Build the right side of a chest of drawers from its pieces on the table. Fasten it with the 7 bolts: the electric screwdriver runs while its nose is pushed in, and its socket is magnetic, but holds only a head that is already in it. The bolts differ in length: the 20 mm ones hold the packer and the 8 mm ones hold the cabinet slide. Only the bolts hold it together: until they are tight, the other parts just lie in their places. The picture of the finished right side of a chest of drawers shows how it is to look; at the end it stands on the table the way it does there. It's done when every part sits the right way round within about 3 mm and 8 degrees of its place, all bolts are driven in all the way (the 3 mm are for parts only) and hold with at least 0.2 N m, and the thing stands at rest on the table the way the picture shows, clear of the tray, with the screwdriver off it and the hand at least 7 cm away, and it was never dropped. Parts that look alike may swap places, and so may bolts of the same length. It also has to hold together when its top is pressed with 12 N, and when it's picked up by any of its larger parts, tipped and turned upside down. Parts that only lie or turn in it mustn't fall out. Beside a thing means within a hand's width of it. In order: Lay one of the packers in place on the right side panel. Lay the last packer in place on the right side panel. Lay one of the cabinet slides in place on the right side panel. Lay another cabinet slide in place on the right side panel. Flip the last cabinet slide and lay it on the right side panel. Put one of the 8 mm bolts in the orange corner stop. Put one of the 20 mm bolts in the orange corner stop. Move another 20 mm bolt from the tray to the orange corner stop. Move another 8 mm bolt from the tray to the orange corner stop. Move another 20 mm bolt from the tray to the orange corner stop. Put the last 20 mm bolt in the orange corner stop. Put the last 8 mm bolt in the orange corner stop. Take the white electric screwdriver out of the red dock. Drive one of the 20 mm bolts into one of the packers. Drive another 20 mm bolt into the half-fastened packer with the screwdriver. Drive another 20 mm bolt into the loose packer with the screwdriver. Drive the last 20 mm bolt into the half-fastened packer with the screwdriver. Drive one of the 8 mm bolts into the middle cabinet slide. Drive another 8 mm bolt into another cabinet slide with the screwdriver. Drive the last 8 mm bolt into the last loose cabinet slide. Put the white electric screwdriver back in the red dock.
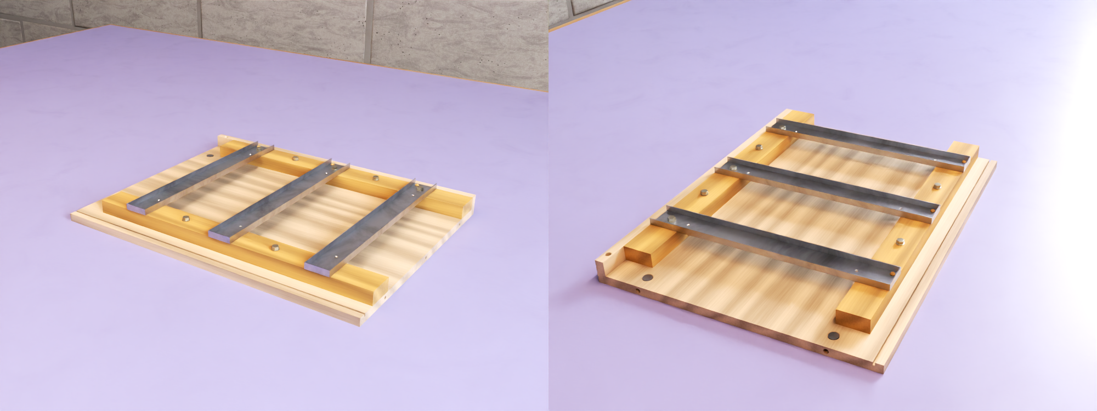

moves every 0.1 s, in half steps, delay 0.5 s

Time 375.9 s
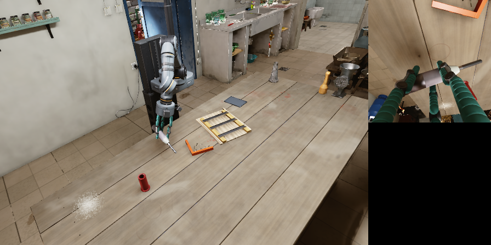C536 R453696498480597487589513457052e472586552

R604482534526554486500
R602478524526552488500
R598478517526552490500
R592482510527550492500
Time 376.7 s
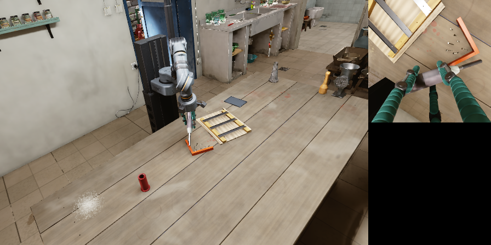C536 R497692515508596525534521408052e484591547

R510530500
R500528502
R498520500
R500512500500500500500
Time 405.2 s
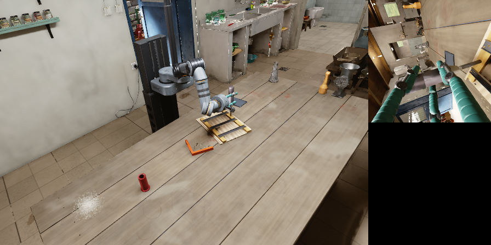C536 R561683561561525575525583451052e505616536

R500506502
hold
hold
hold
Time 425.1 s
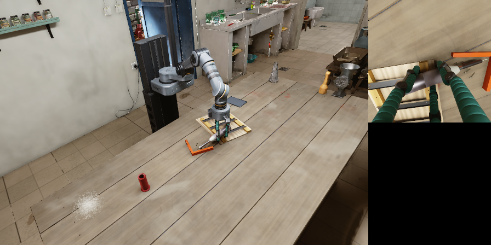C536 R534711502500600499448499415052e513607549

hold
hold
hold
hold
R500496500
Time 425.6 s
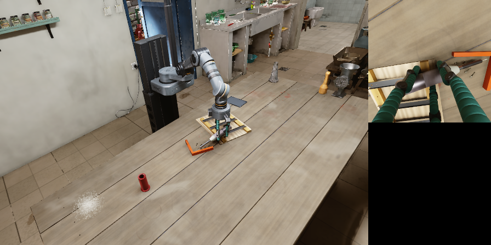C536 R534711502500600499448499415052e513607549

R502492500
R502486502
R505478503
R505468505
R505456505502498500500
R503446505503498497500
R509442512509498494500
R520440526516494488500
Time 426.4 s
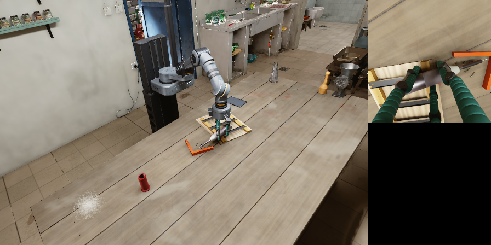C536 R534709502500600499448499415052e513606549

R536442541522490481500
R549446553529488473500
R555448555534488468500
R555450555536488467500
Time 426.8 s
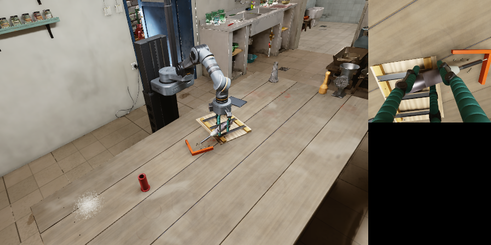C536 R536699503501600501449501414052e511601551

R553452554535488465500
R550454550535488463500
R545458547533488464500
R543462544532490462500
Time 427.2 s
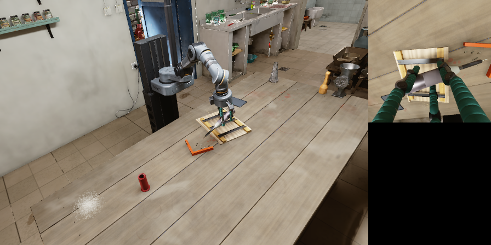C536 R544687513516597519458525413052e508600549

R542464542532492462500
R539468538532492462500
R537476535530492460500
R534482531530494460500
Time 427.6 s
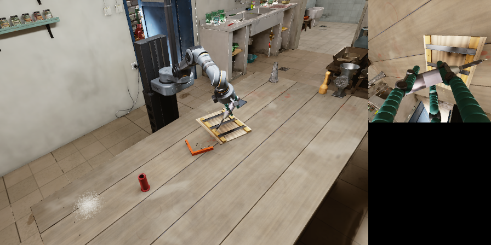C536 R555677524536582545476555420052e505604542

R531488528527496465500
R524498523521496473500
R516508517514498480500
R510516510510500488500
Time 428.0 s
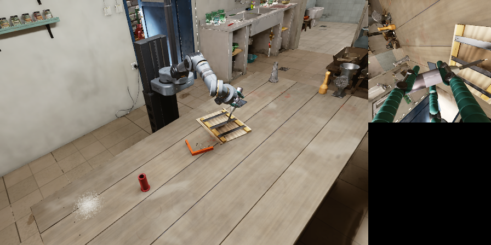C536 R564670533552556565501575434052e503612536

R503520503505500495500
R500524502
R498522500
R500516500
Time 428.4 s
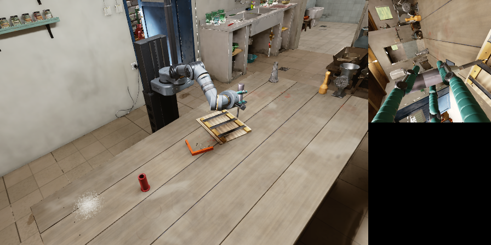C536 R571669538560530574522583449052e505622531

R500510500
hold
hold
hold
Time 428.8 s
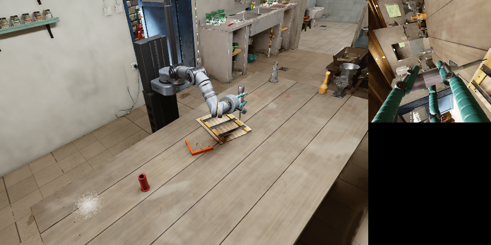C536 R572674539561525575526584452052e505627530

hold
hold
hold
hold
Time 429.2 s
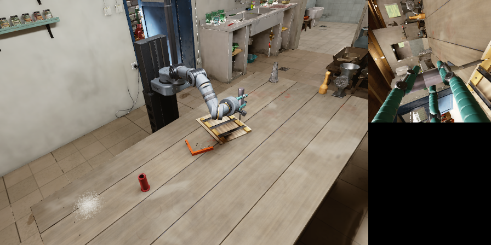C536 R572676539561525575526584451052e505628530

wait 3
R498502498
R497506497
R497506497
R498504500
R500502502
R501502504
hold
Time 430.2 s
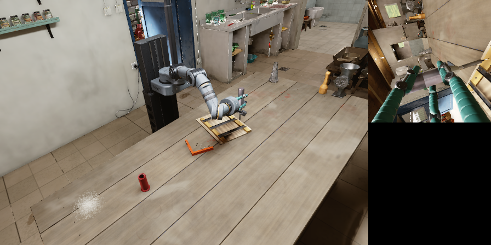C536 R571677539561525575525584451052e505629530

R498502502
hold
R500498500
R500500502
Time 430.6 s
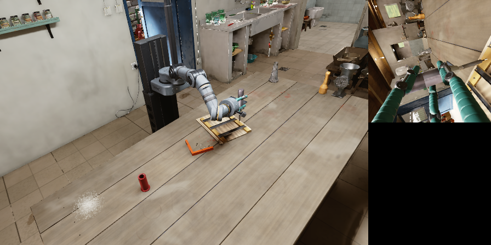C536 R571678539561525575525584451052e505629530

hold
hold
hold
hold
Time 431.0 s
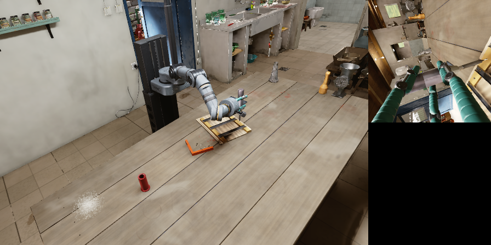C536 R571678539561525575526583451052e505629530

hold
hold
R499498504
hold
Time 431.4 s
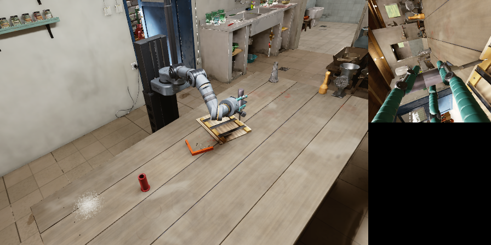C536 R571678539561525575525583451052e505629530

hold
R496498501
R496498499
R497498497
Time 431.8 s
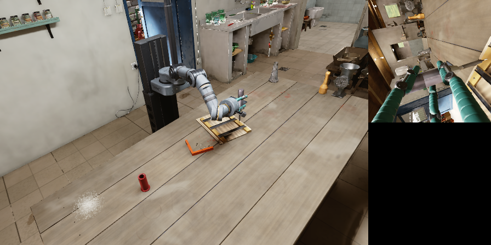C536 R571678539561525575525583451052e505629530

R501498496
R503498497
R502498502
R501498504
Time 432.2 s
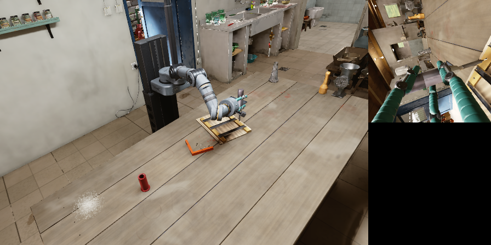C536 R571678540561525575526583451052e505629530

hold
R498498502
hold
R498498500
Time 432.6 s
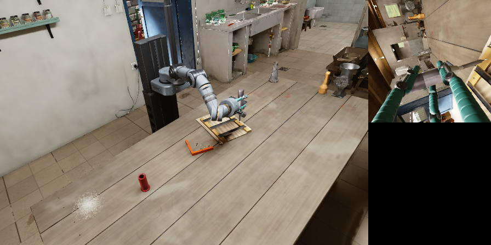C536 R571678539561525575525584451052e505630530

hold
R500498500502500500500
hold
R500500500
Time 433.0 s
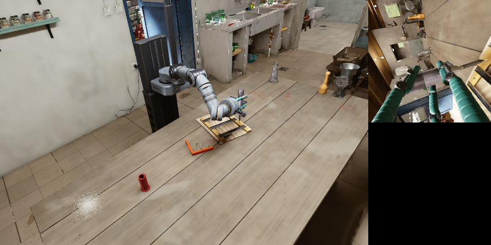C536 R571678540561525575525583451052e505629530

R500502500
R498502500
R498504500
R500504500
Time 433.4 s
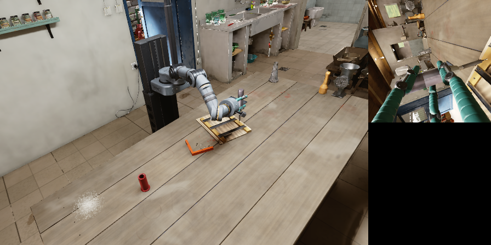C536 R571678539561525575526584451052e505629530

R500506500
R500506502
R498506502
R500506502
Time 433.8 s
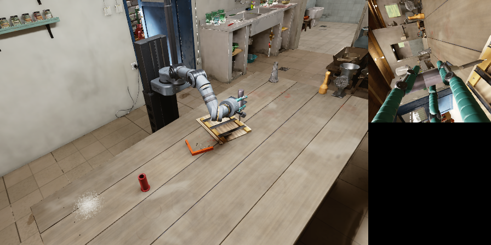C536 R571679539561525575526584452052e505630530

R500506500
R500508502
R500498502
hold
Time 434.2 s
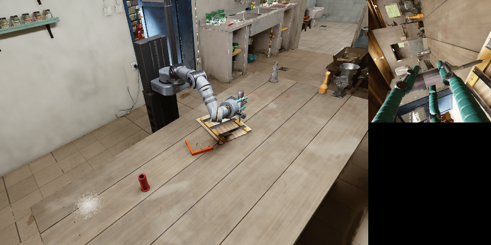C536 R571681539561525575526583451052e506631529

hold
hold
hold
hold
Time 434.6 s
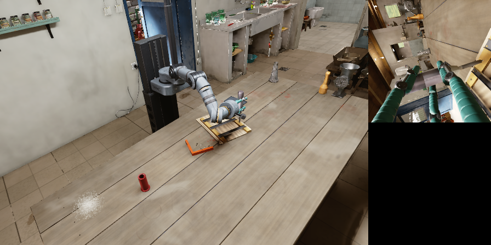C536 R571681539561525575525584451052e506632529

hold
R498500502
R498502502
R498506502
R500508502
R500508502
hold
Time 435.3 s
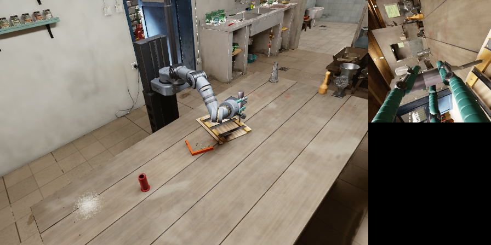C536 R571681539561525575525583451052e506631529

hold
R500506502
hold
hold
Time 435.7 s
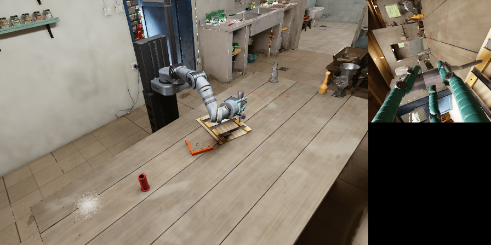C536 R571682539561525575526583451052e506632529

hold
R500506502
hold
hold
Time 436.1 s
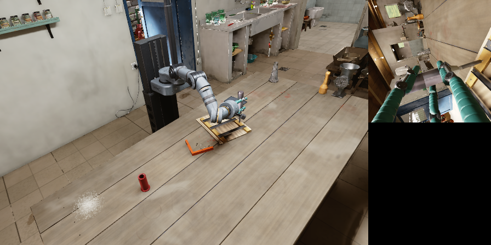C536 R571682539561525575526583451052e506632529

R499506504
hold
hold
R500506502
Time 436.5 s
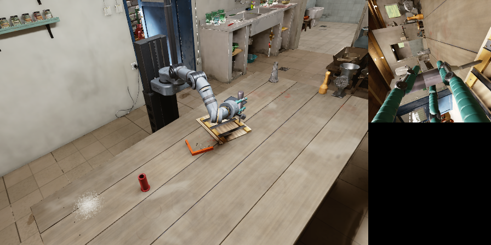C536 R571682539561525575526583451052e506632529

hold
hold
hold
hold
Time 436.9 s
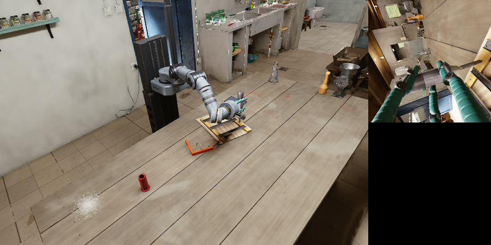C536 R571682539561525575526583451052e506632529

R501506504
hold
hold
R500506502
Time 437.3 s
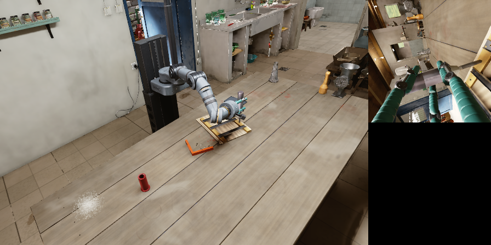C536 R571682539561525575526583451052e506632529

hold
hold
hold
hold
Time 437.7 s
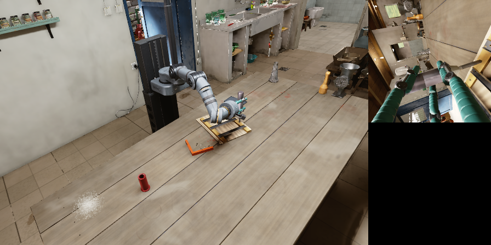C536 R571682539561525575526583451052e506632529

R501506504
hold
hold
hold
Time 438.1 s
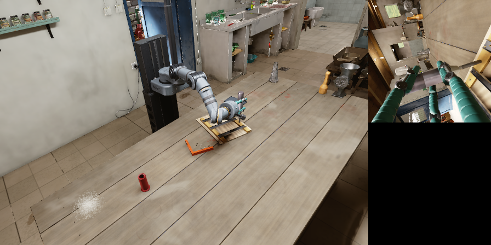C536 R571683539561525575526583451052e506633529

hold
R500506502
hold
hold
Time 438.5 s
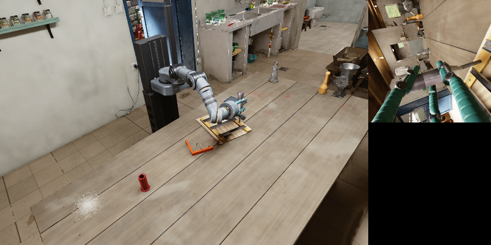C536 R571683539561525575526583451052e506633529

hold
hold
R499506504
hold
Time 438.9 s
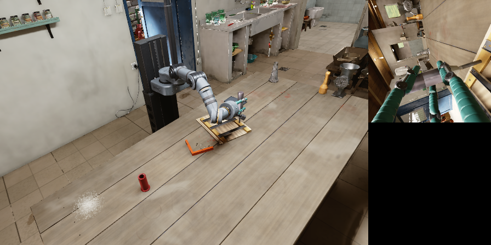C536 R571683539561525575526583451052e506633529

R500506502
hold
hold
hold
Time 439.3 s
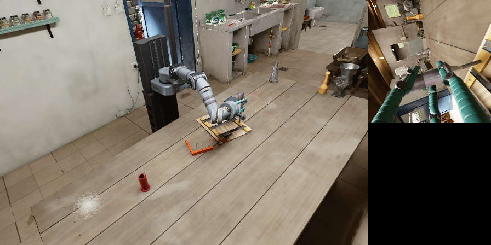C536 R571683539561525575526583451052e506633529

hold
R501506504
hold
hold
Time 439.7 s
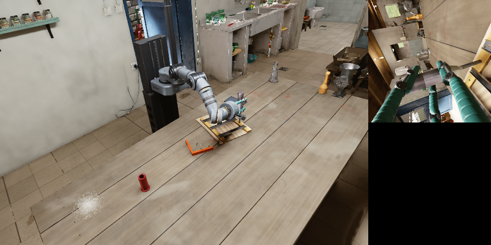C536 R571683539561525575526583451052e506633529

R500506502
R498506502
hold
R501506504
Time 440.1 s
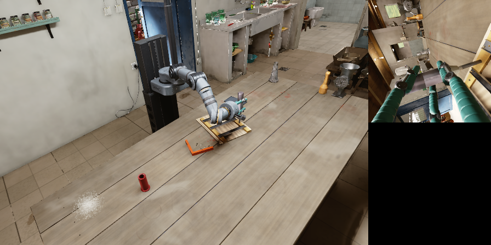C536 R571683539561525575526583451052e506633529

hold
hold
hold
hold
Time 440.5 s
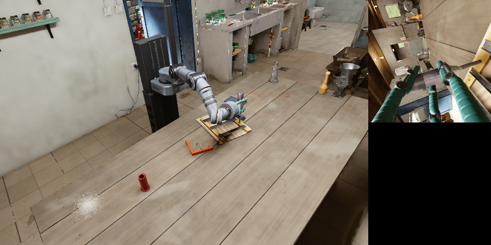C536 R571683539561525575526583451052e506633529

hold
R501508504
hold
hold
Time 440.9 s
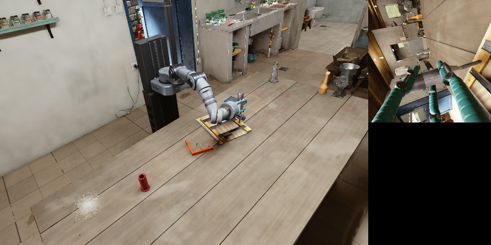C536 R571683539561525575526583451052e506633529

hold
hold
hold
hold
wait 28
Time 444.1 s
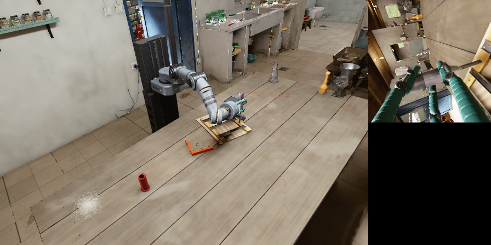C536 R571684539561525575526583451052e506633529

hold
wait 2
R501504504
hold
R503502505498498502500
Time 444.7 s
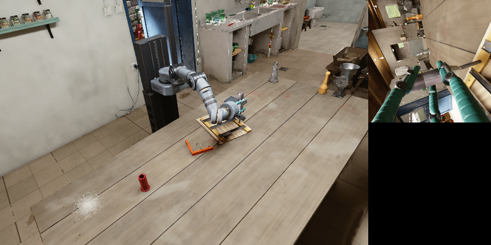C536 R571684539561525575526583451052e506633529

R504500509
R507500511495500505500
R509500514494500508500
R515500521488500511500
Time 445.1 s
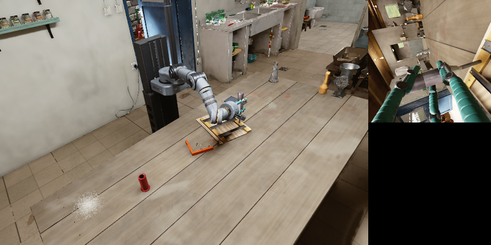C536 R571683539561525575525583451052e506633529

R518502527485500514500
R521504530483500516500
R523506532481498517500
R523508532482498518500
